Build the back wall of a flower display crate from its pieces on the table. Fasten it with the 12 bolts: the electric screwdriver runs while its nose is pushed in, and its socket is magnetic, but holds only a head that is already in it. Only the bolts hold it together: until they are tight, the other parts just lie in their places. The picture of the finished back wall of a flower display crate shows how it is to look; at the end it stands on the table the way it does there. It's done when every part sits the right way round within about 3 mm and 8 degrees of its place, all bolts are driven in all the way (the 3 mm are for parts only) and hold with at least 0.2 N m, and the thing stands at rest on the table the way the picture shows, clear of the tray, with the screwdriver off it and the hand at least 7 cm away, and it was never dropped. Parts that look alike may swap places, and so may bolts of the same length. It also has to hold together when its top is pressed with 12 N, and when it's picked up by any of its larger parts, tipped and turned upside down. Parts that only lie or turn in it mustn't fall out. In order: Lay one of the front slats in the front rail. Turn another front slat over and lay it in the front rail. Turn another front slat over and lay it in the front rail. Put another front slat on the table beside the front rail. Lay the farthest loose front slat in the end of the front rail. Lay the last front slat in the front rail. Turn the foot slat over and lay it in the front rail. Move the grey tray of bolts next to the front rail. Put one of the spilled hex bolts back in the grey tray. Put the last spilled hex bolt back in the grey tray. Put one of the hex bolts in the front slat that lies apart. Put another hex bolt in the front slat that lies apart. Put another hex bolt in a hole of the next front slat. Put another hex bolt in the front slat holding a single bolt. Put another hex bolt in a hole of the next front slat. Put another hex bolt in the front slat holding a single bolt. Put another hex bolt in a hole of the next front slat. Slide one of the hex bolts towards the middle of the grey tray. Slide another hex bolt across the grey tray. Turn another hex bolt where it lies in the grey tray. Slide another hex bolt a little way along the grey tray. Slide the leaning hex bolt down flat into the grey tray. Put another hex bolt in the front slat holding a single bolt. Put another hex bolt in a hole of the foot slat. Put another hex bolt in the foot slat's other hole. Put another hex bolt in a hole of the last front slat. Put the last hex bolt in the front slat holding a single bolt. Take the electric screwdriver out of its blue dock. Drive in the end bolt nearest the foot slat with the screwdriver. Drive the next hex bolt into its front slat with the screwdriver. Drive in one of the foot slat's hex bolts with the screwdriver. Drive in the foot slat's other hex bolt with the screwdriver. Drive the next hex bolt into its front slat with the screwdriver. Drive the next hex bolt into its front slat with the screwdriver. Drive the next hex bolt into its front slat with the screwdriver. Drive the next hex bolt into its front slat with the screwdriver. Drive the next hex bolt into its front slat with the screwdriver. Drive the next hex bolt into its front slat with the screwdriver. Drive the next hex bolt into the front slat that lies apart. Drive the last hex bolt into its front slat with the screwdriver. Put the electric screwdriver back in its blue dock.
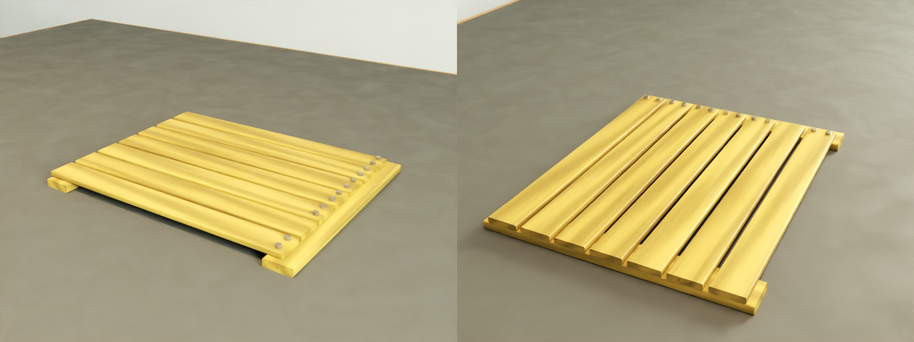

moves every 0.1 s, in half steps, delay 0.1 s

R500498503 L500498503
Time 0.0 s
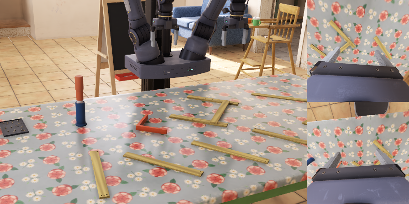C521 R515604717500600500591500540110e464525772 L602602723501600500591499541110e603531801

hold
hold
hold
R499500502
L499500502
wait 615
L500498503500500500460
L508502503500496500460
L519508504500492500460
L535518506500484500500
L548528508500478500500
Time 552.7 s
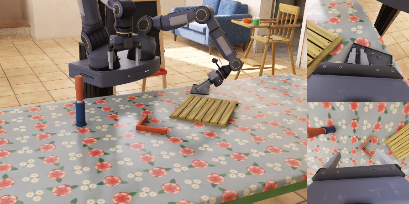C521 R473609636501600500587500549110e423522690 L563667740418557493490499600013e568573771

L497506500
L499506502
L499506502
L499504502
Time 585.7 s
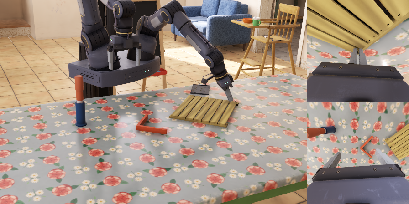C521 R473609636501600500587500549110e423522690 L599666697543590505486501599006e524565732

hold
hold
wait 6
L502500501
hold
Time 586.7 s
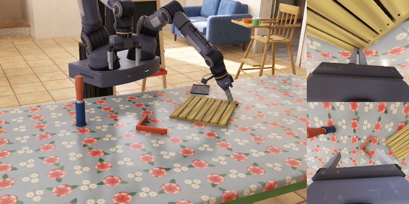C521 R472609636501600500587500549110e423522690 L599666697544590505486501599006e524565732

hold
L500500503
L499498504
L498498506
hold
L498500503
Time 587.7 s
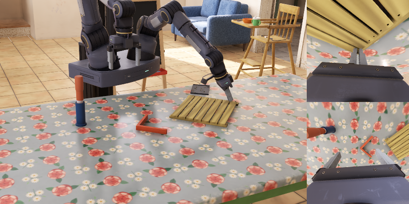C521 R472609636501600500587500549110e423522690 L599666697544590506486501599006e524565732

hold
L502500501
L501502506
L499504504
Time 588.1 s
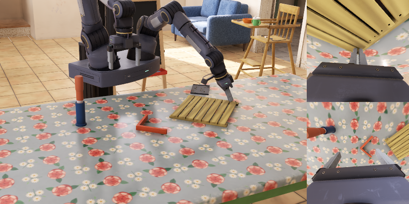C521 R472609636501600500587500549110e423522690 L599666697544590506486501599006e524566732

L499506504
L499510504
L500498503500500500500
hold
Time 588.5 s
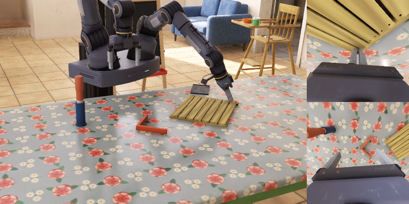C521 R472609636501600500587499549110e423522690 L599666697544590505486501599006e524566732

hold
hold
hold
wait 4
L498498503500500503500
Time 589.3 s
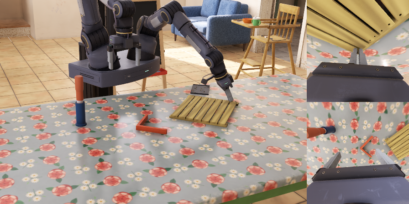C521 R472609636501600500587500549110e423522690 L599666697544590505486501599006e524565732

hold
L500500503
L500502503
hold
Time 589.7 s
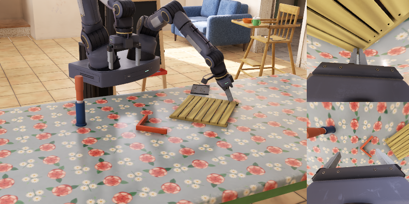C521 R472609636501600500587500549110e423522690 L599666697543590506486501599006e524565732

L499500504
L498500506
hold
L498500503
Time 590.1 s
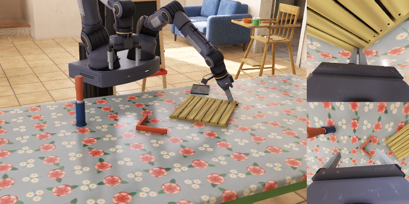C521 R472609636501600500587500549110e423522690 L599666697543590505486501599006e524565732

L497500500
L498502499
hold
L500502500
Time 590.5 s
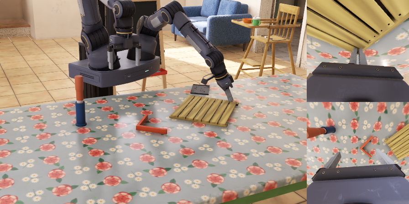C521 R473609636501600500587500549110e423522690 L599666697543590506486500599006e524566732

L503498500
hold
L502496504
L500498503
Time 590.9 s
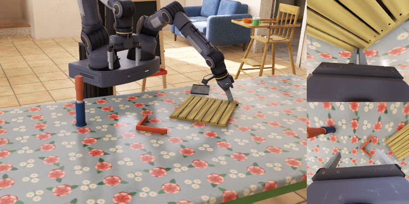C521 R472609636501600500587500549110e423522690 L599666697543590506486500599006e525566732

hold
L499502502
L498504503
L498506503
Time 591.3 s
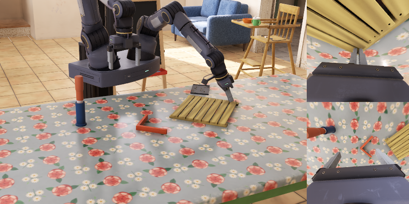C521 R472609636501600500587500549110e423522690 L599667697543590506486501599006e525566732

L498508503
hold
L500498503500500500500
hold
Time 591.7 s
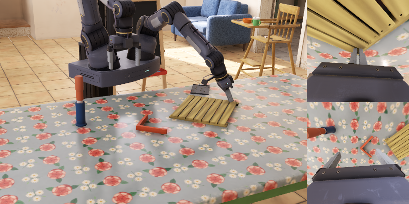C521 R472609636501600500587499549110e423522690 L599667697544590506486501599006e525566732

hold
hold
L499500502
hold
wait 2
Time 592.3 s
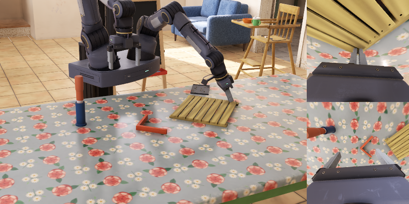C521 R472609636501600500587499549110e423522690 L599667697543590506486501599006e524566732

hold
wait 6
L499500502499500502515
L499500502499500502506
hold
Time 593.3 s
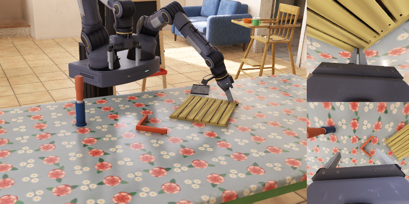C521 R472609636501600500587500549110e423522690 L599667697543590506486501599006e524566732

hold
hold
L499500504
L499496504
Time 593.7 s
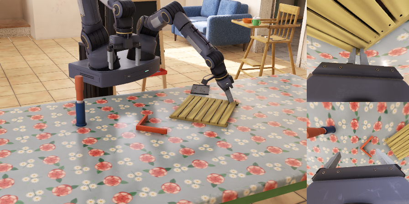C521 R472609636501600500587499549110e423522690 L599667696543590505486501599012e525566732

L498490503
L496480502
L493470502500502500500
L490462507499508504504
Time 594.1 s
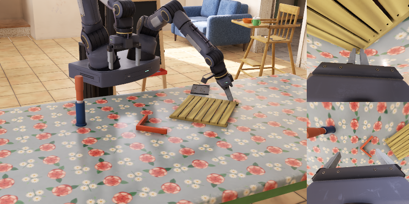C521 R472609636501600500587500549110e423522690 L599664697543590505486501599012e524565732

L483460513498516509500
L477464518498528516500
L472472524501538523500
L468480531503548530500
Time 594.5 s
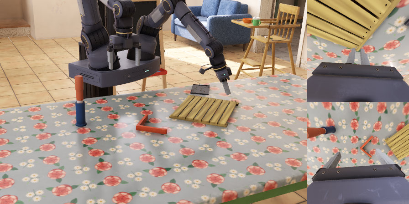C521 R472609636501600500587499549110e423522690 L595657699536593499501501600016e526555739

L464486536507554535500
L463490540510558534500
L465490541512558534500
L465492544518560533500
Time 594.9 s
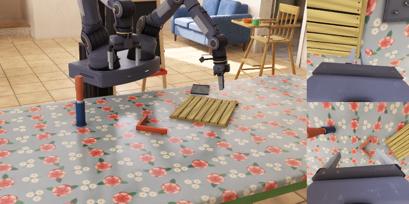C521 R473609636501600500587499549110e423522690 L587654706511599495540500592016e538546753

L467494545522560531500
L470496548524558528500
L471500550527558525500
L472502552528560523500
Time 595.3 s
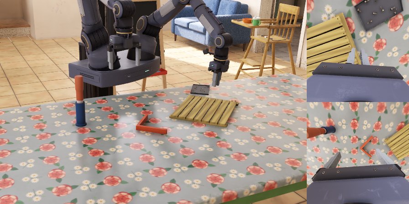C521 R473609636501600500587500549110e423522690 L581653716491599511574500567016e546548759

L474502553530560520500
L474504553534558515500
L475506551535558510500
L478510551537560507500
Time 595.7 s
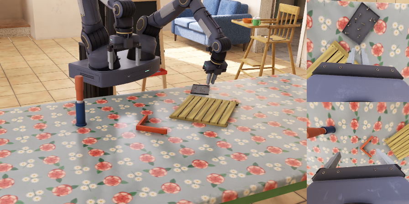C521 R473609636501600500587500549110e423522690 L575654726488592538596500530016e547551756

L482512549535558503500
L483514550536560499500
L485514548535560496500
L485514541535558493500
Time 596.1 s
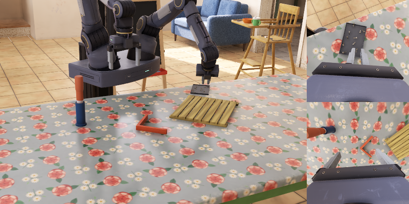C521 R473609636501600500587500549110e423522690 L571657736509579561599500486016e541554749

L487516538531554488500
L490518535527550487500
L493518530521540488500
L496520522516528492500
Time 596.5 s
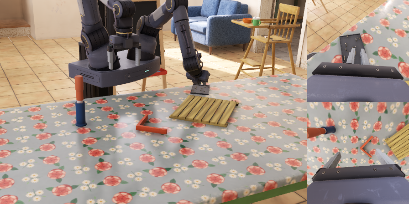C521 R472609636501600500587500549110e423522690 L569660744539562568587500450016e530555740

L499520512509516494500
L498518506502508497500
L499512504501504498500
L500508503
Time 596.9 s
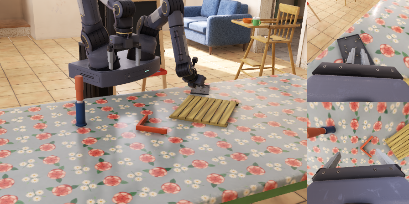C521 R473609636501600500587500549110e423522690 L569664746549557566581500441016e525559735

hold
L499500502
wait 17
L500500503498500499497
L500504503498500499507
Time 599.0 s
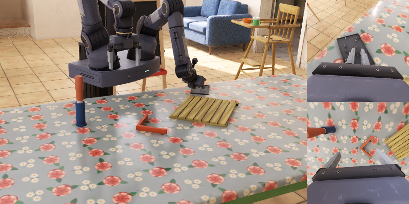C521 R472609636501600500587500549110e423522690 L569665746549557566580500440016e525560735

L499508502
L499510502499498502500
L499510502
L499508502
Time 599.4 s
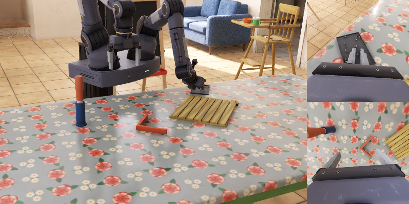C521 R472609636501600500587499549110e423522690 L569667746549557566581500441013e525562734

L499506502
L499504502
L499506502
L499506502
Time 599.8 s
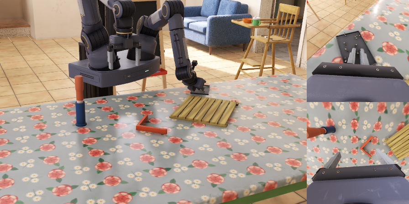C521 R472609636501600500587499549110e423522690 L568668746548557566581500441013e525563734

L500506503
L500500503
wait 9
L500500503500502500487
hold
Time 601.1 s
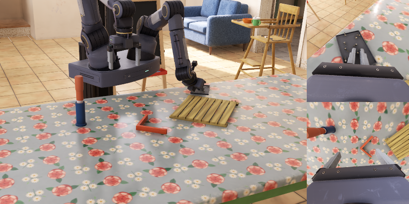C521 R472609636501600500587500549110e423522690 L568669746548557566581500441013e525563734

hold
hold
hold
hold
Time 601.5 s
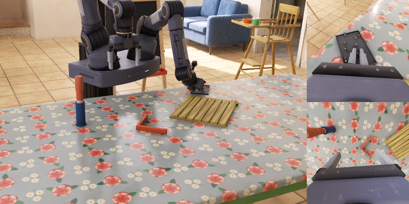C521 R472609636501600500587499549110e423522690 L568669746549557566580500440007e525563734

L500498503
L500490503
L500484503
L499482502
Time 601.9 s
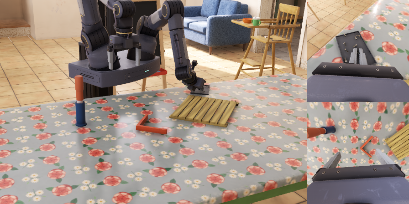C521 R473609636501600500587500549110e423522690 L569668746549557566580500440006e525563734

L500486500
L500492500
hold
hold
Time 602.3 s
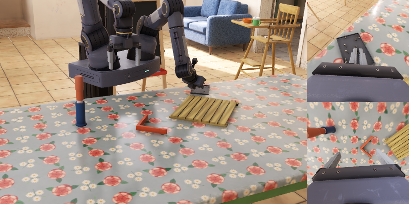C521 R472609636501600500587500549110e423522690 L569666745549557566580500440006e525561735

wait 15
L500496503499498502500
L499492502
L500486497495492504500
L500480493489482505500
L503478485484468508500
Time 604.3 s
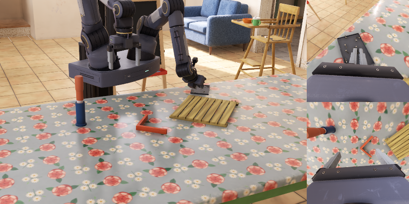C521 R472609636501600500587499549110e423522690 L568664745547559566582500442006e526559736

L504480478477456511500
L506484472472448512500
L505484469466444510500
L506484462462440507500
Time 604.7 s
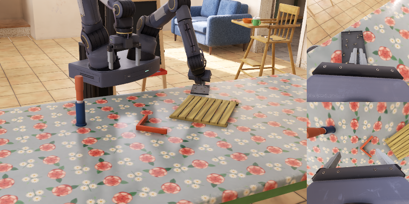C521 R473609636501600500587499549110e423522690 L569660740523571566595499468006e535555743

L505486459463440503500
L508490456464440498500
L509492457464440496500
L512492457464440491500
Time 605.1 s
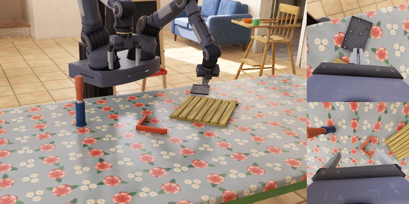C521 R473609636501600500587499549110e423522690 L570658731496587549599498512006e543553751

L515494459465440487500
L515496459466440482500
L518496459468440479500
L521496458472440477500
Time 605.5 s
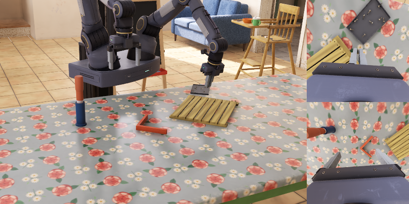C521 R473609636501600500587500549110e423522690 L573657722489597521585498553006e546548758

L522498459475440474500
L523500462477440471500
L522500464481442469500
L523502465485442467500
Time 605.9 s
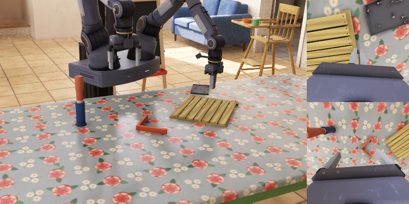C521 R473609636501600500587500549110e423522690 L578657713503600500553498585006e541544758

L525506466489440465500
L524508471493442465500
L522508474498444466500
L517510480498456472500
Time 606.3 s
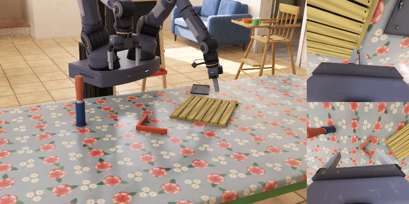C521 R473609636501600500587500549110e423522690 L583658706528596499512498599006e527546745

L513514485499466477500
L509518492501478486500
L502520497500488493500
L500518503
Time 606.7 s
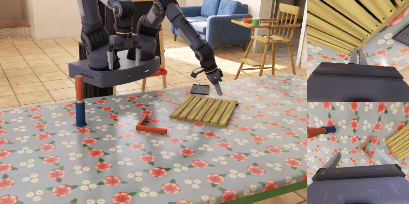C521 R472609636501600500587500549110e423522690 L586661702542590508486498599006e515556734

L500512503
L500506503
hold
hold
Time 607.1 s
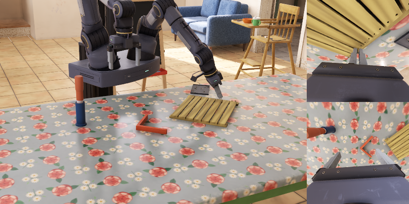C521 R473609636501600500587500549110e423522690 L587664702543590509484498599006e514559732

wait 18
L498502503
L498506503
L499508502
L499508502
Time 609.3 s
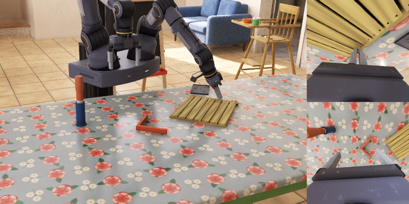C521 R472609636501600500587500549110e423522690 L586665702543590509484498599006e514559732

L499506502
L498506503
L498508503
L498512503
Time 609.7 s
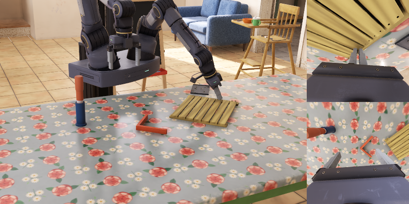C521 R472609636501600500587499549110e423522690 L586666702544590508484499599006e514560731

L499500502
hold
hold
hold
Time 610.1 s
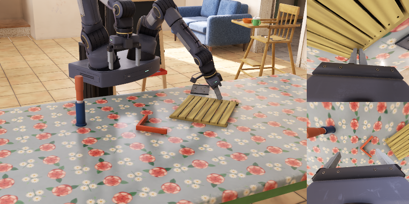C521 R473609636501600500587500549110e423522690 L586666702543590509484498599006e514560732

hold
hold
hold
hold
L499498504
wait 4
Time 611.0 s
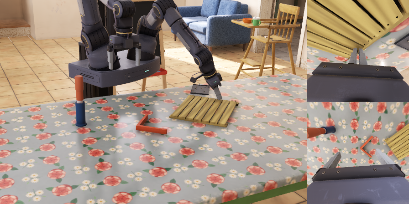C521 R472609636501600500587500549110e423522690 L586666702543590509484498599006e514560732

L500500503
hold
L499500502
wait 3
L499502502
hold
L499506502
L499508502
L500498503500500500500
